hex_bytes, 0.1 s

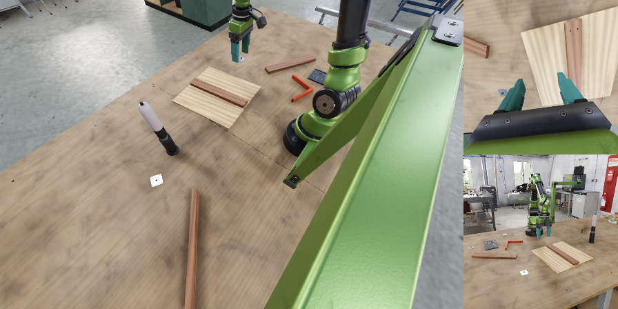R 36 376 676, 1 100 1, -55 1 -83, 66. Camera 527, 0 88 47, 100 0 0

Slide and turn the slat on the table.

78E8E889E7FB7FA7E54C4
